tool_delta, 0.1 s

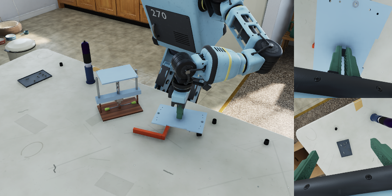R -422 360 1379, 0 100 -2, 71 -1 -71, 110. L 115 654 804, 0 100 1, -31 1 -95, 8. Base. Camera 762, -1 58 81, 100 1 0

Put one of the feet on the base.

R500476511499498509500 L500500498500500500492 B500500500
